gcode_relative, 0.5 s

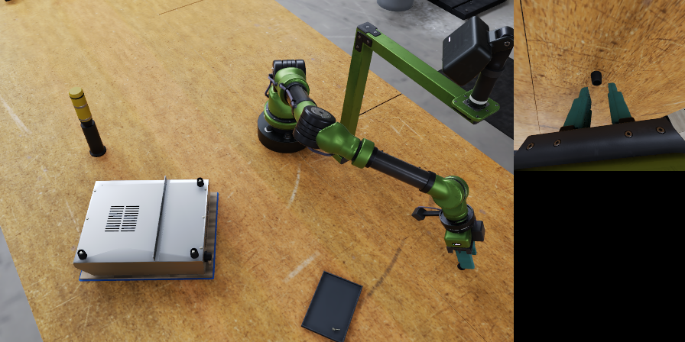R -82 607 44, -25 38 -89, -84 -54 0, 30. Camera 634 804 997, -36 -55 -75, -83 56 -1

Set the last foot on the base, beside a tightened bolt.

G91 G1 X0.6 Y0.2 Z-4.2
